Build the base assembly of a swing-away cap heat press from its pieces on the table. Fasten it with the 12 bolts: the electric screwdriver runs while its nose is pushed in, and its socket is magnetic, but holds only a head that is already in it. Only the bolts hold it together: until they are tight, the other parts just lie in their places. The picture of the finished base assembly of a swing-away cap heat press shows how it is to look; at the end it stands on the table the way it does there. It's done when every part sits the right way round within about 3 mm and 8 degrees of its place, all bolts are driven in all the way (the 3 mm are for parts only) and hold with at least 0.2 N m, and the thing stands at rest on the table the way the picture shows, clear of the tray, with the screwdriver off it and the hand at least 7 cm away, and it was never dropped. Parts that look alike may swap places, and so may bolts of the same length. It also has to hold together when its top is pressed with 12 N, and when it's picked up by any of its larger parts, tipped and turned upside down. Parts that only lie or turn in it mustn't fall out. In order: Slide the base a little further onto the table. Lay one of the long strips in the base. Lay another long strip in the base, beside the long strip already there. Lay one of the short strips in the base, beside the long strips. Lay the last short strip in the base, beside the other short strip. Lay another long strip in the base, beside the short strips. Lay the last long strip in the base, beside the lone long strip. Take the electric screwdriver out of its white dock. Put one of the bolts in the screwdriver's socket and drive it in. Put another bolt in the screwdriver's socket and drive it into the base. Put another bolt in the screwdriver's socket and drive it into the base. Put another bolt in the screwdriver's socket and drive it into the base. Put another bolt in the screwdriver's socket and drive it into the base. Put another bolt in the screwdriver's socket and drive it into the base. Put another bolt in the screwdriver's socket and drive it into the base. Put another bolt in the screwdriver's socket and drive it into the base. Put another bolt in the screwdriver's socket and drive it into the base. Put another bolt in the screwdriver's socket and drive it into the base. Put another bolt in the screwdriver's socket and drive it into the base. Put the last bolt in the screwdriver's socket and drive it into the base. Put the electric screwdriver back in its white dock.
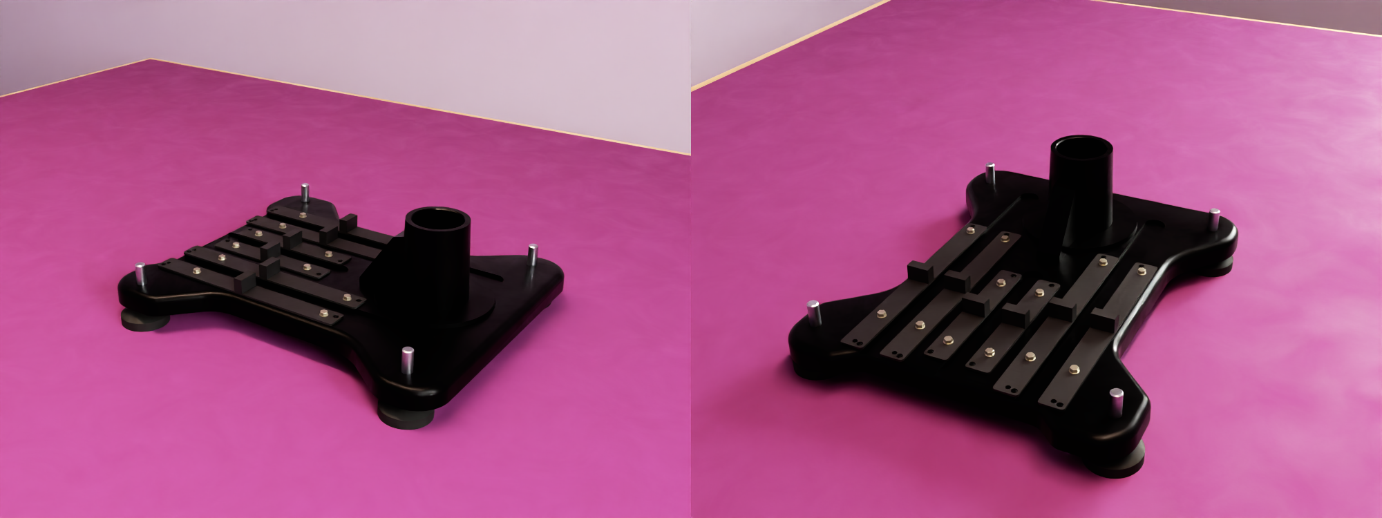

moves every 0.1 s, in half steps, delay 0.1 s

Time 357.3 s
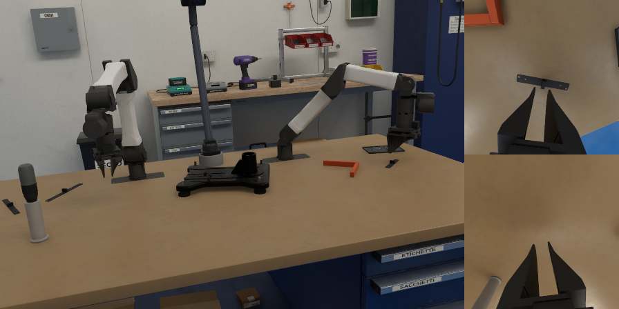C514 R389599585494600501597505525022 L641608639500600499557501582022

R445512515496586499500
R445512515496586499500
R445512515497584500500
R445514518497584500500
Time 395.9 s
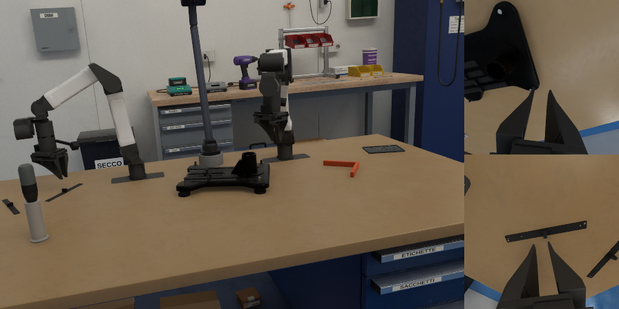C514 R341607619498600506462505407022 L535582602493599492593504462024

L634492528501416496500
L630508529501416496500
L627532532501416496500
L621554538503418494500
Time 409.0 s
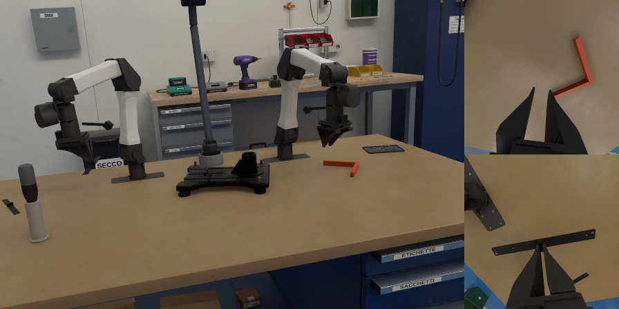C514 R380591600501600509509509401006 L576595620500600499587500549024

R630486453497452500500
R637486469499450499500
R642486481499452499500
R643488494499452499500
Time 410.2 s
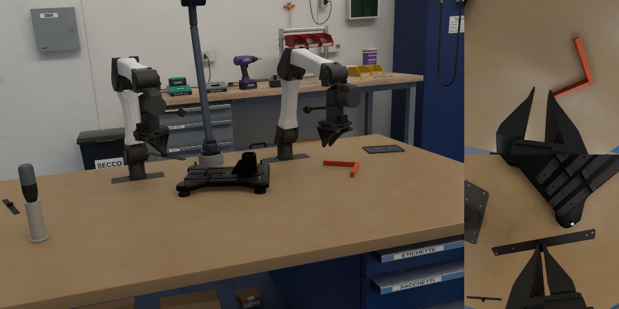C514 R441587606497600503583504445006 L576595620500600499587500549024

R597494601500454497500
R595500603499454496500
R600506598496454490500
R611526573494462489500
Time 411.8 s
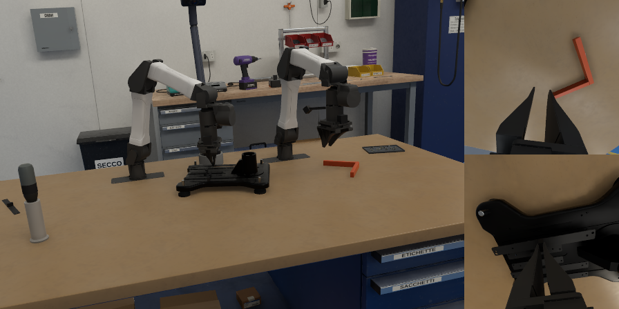C514 R475605626499600500599501484006 L576595620500600499587500549024

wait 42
R504504499
R506506497500504497500
R506510497
R506514497500502497500
R504516499
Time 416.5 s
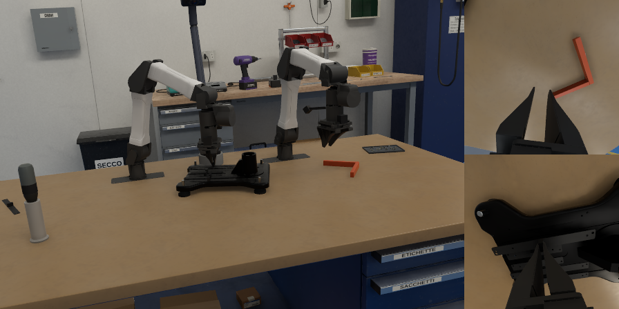C514 R475606626499600500599501484006 L576595620500600499587500549024

R504518499
R503516500
R503514500501500499500
R503512500
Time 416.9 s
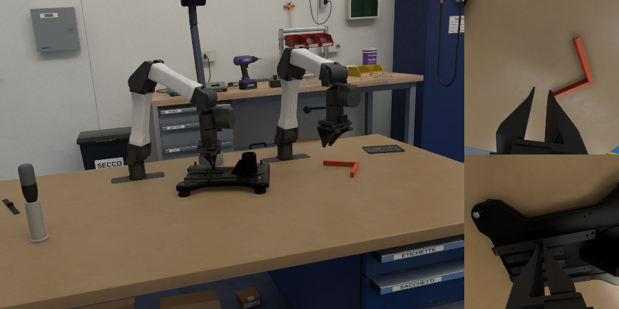C514 R475608626499600500599501484006 L576595620500600499587500549024

R501510501501502499500
R504508504
R507504507
R503502509501500499500
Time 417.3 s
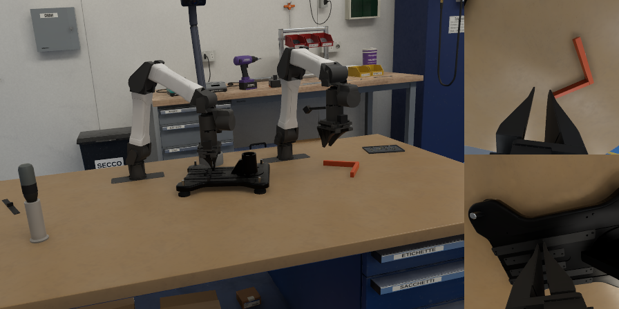C514 R475609626500600500599501484006 L576595620500600499587500549024

R497502508
R493500504501500499500
R489500500501498501500
R489500494
R489502491
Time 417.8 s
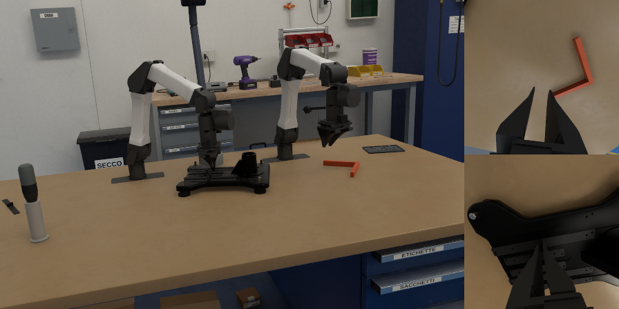C514 R474609626500600500599500484007 L576595620500600499587500549024

R494502494503500506500
R500502497
R504502501501500504500
R504500504
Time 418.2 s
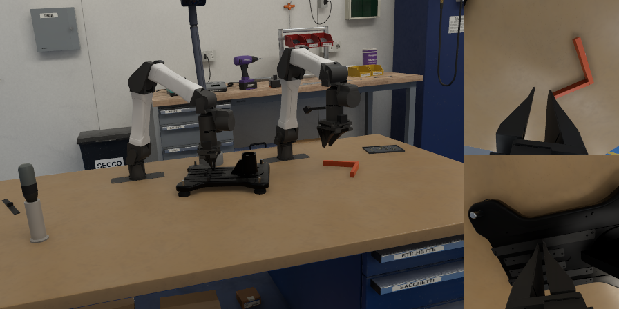C514 R475609626499600502599501484007 L576595620500600499587500549024

R501500504
R501500504497502500500
R500502500497500500500
R499502499499500499500
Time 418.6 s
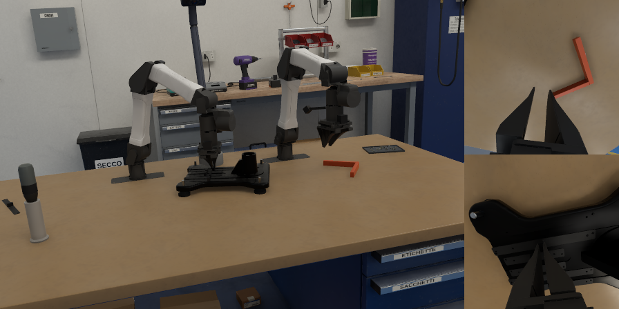C514 R475609626499600501599501484006 L576595620500600499587500549024

R499502496
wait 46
R499500501
R499500501500500500514
R499500501500500500510
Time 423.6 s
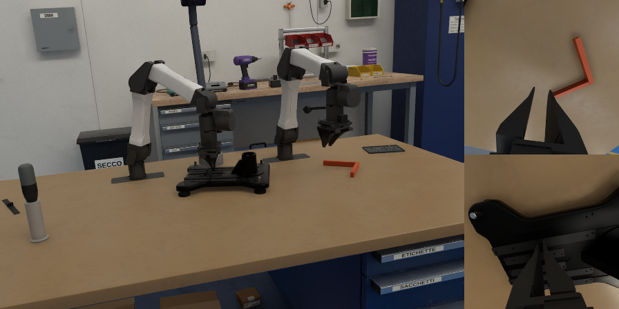C514 R475609626499600501599501484006 L576594620500600499587500549024

hold
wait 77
R499496501
R490486504501498504500
R483472500503496506500
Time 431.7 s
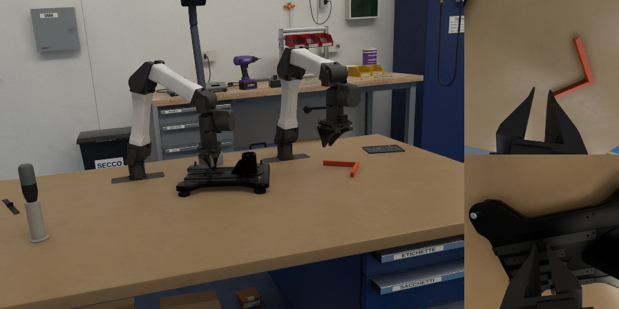C514 R474609626499600501599501484016 L576594620500600499587500549024

R479458476
R478452446500496503500
R474460414499500501500
R468472394497502497500
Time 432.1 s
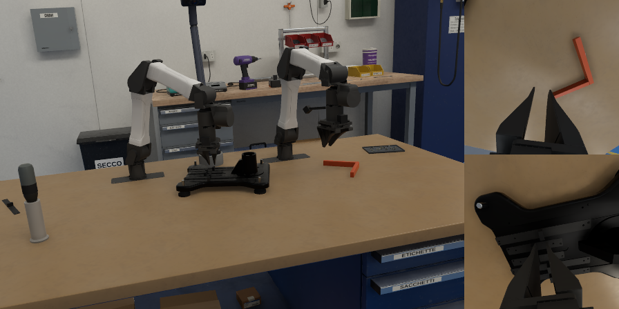C514 R473603619500600501598500482016 L576594620500600499587500549024

R453484384497506500500
R441488381497506500500
R432490379497508500500
R425492381497508500500
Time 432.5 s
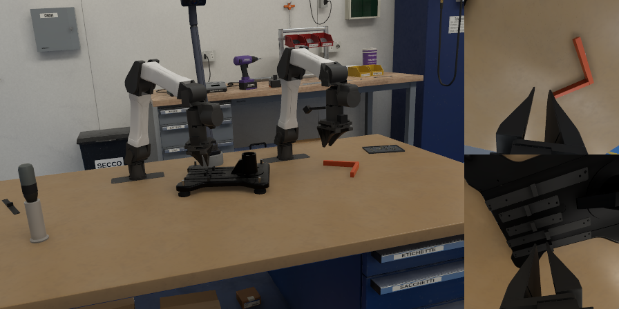C514 R467600600501600499597498474016 L576594620500600499587500549024

R417494388497508500500
R413494392497508500505
R410492400496506501500
R406492405496506501500
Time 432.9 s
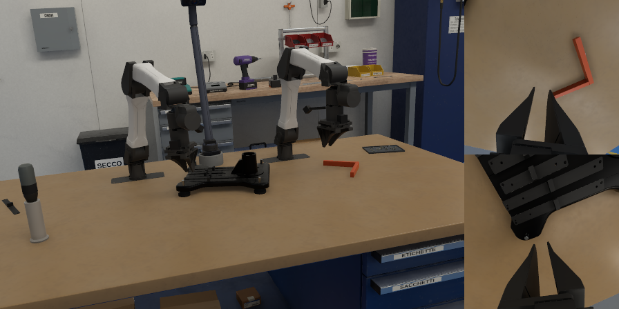C514 R453599581502600496593497464021 L576594620500600499587500549024

R399494412497506503500
R390496417497508503500
R382498423497508503500
R377498430497508503500
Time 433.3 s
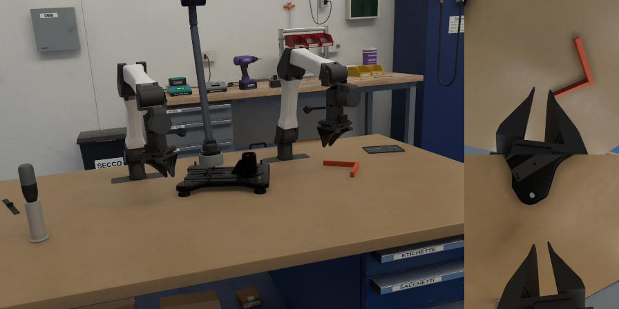C514 R439598568501600493591496458021 L576594620500600499587500549024

R377496438497508503500
R379496448497506503500
R374498455497506503500
R370502459496506504500
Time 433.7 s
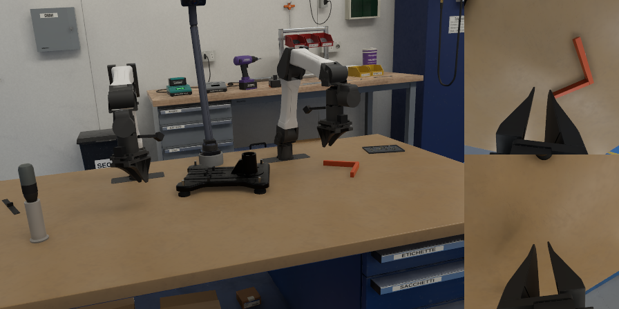C514 R420598559500600491587495451021 L576594620500600499587500549024

R363506461496508504500
R360508464493508504500
R356510468493508504500
R356512476494506506500
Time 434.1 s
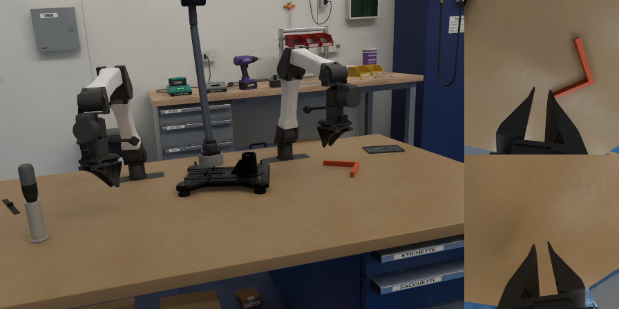C514 R399598554497599489582496443021 L576594620500600499587500549024

R359510485494506506500
R363508492497506506500
R366506503497506506500
R367506513497506506500
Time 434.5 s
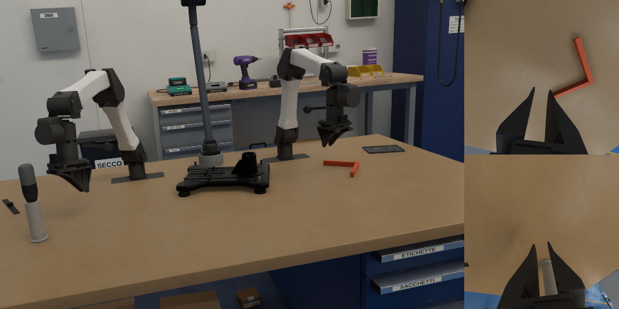C514 R378600552494599487578497437021 L576594620500600499587500549024

R365508523497506506500
R363510529499506507500
R361512533499506507500
R363514540499506507500
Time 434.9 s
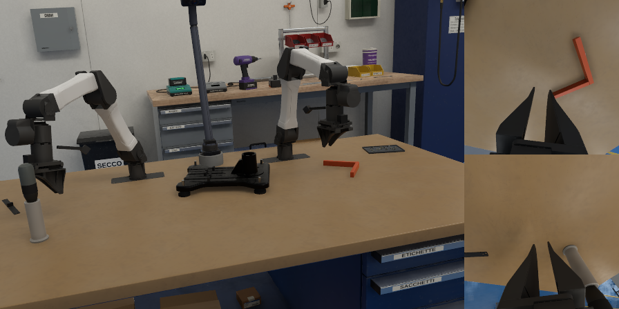C514 R357601557490599487573498432021 L576594620500600499587500549024

R367512550499506507500
R372510556499506507500
R377512560499506507500
R381512561499506507500
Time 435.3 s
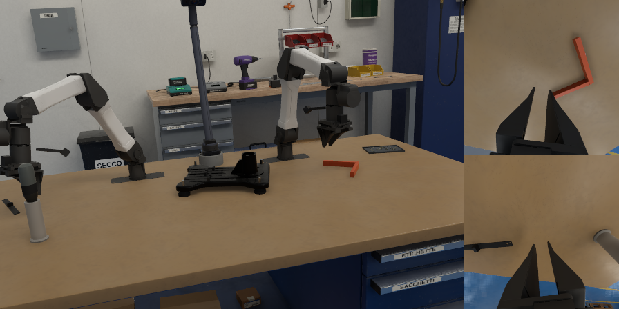C514 R338602565487598488568500427021 L576594620500600499587500549024

R381512564501506507500
R381512567501506507500
R386512576501508507500
R396512583501508507500
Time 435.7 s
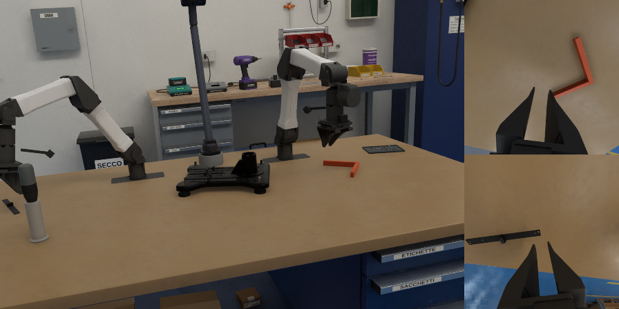C514 R320604576483598489562502422021 L576594620500600499587500549024

R413510580501508504500
R430508569501508504500
R449508548500506503500
R469506531500504503500
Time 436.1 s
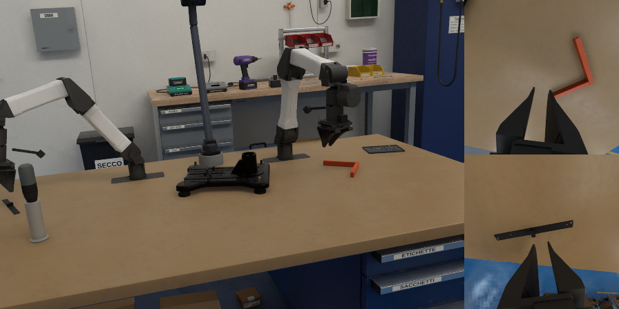C514 R308605588481598492557504418021 L576594620500600499587500549024

hold
R490502504
hold
R496502499500498500500
hold
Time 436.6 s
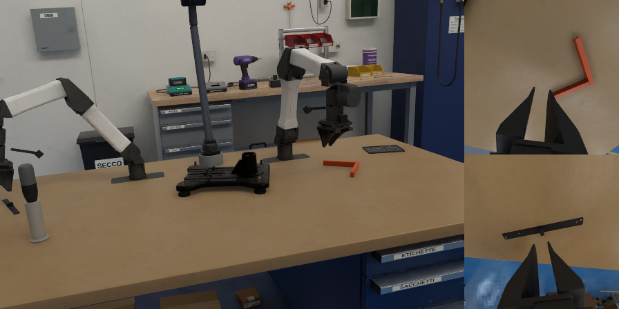C514 R307605589480598492556504417021 L576594620500600499587500549024

hold
hold
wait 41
R507506504506498494500
R517510511510498487500
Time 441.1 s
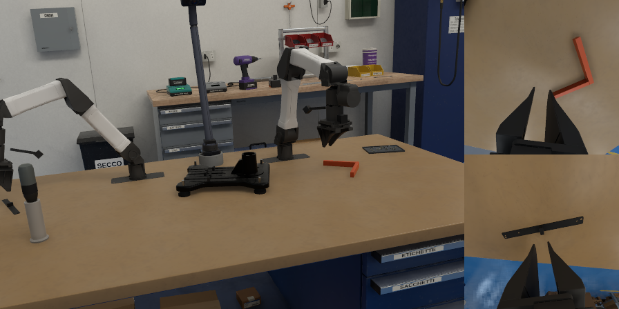C514 R306605589480598491556504417021 L576594620500600499587500549024

R524520516517498478500
R528528520523496472500
R520538514524496470500
R510546507523496472500
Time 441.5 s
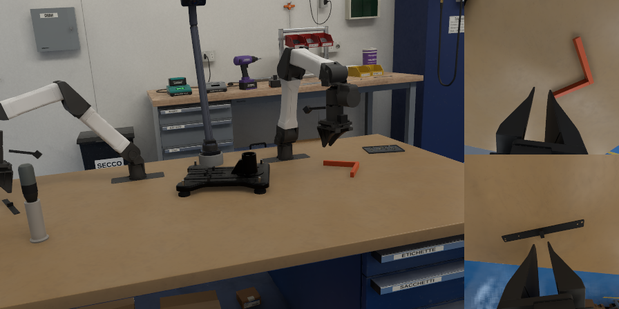C514 R307608589487599496556504417021 L576594620500600499587500549024

R499548499
R492548494510498490500
R497538497
R499524501
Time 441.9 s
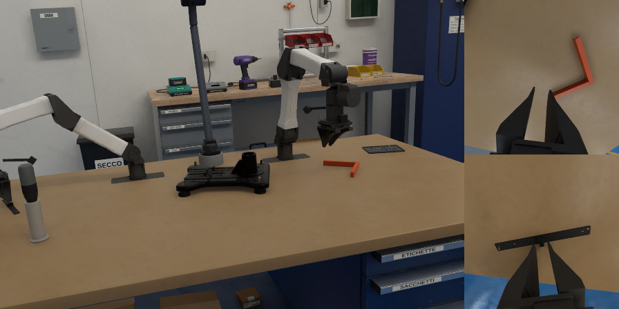C514 R306615588496600503557505418021 L576594620500600499587500549024

R499514501
hold
hold
hold
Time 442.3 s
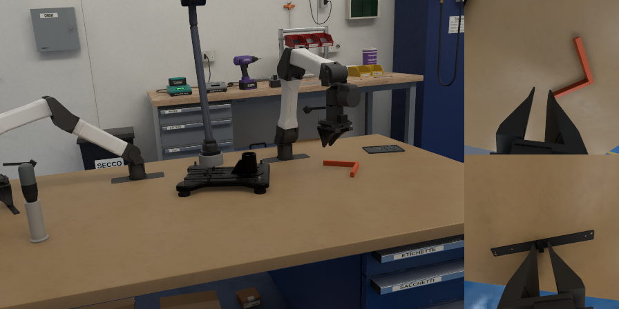C514 R307617588497600504558505418021 L576594620500600499587500549024

hold
hold
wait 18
R497502500500498500478
hold
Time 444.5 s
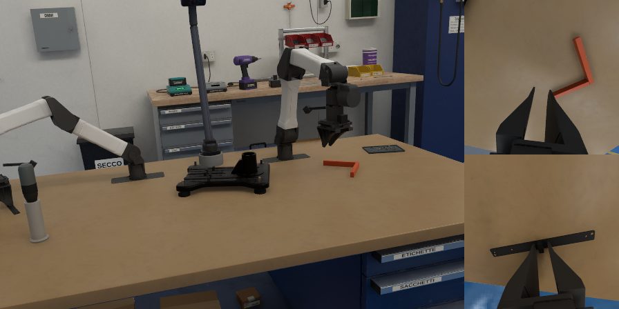C514 R306617588496600504558505418007 L576594620500600499587500549024

hold
hold
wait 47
R507492504503500497500
R516476507504500493500
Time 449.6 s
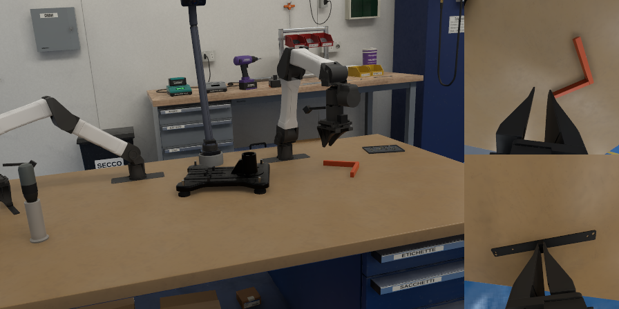C514 R306617588496600504558505418006 L576594620500600499587500549024

R520450503
R520422492500502500500
R526402472494502508500
R534392455486504517500
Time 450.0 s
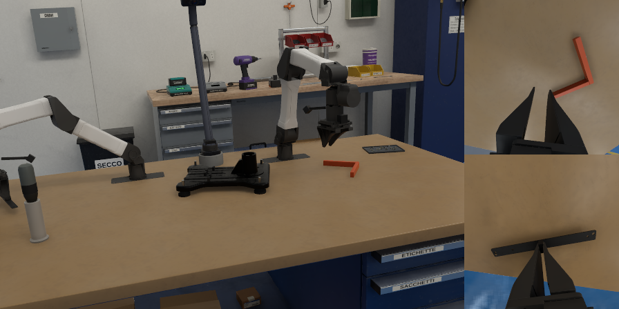C514 R307609586495600502558505419006 L576594620500600499587500549024

R551394438481502518500
R571412424483502514500
R590440414487498507500
R601464409490496501500
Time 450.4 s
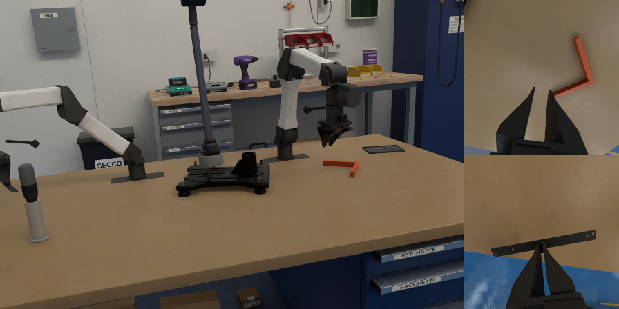C514 R316595576487599495560504420006 L576594620500600499587500549024

R611476413493496499500
R619482419494496497500
R625488425496496496500
R629492429496494496500
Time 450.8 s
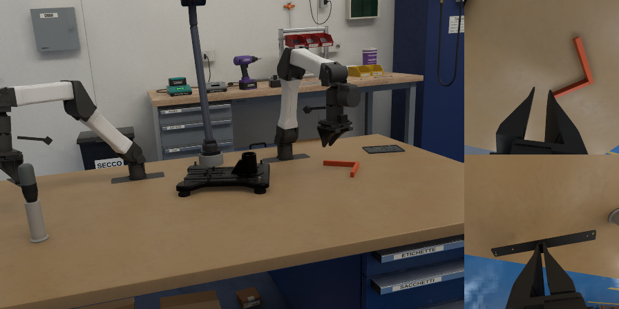C514 R334592564488599492565502424006 L576594620500600499587500549024

R631494433496494496500
R635492437496494496500
R635490446496496496500
R636486456496496496500
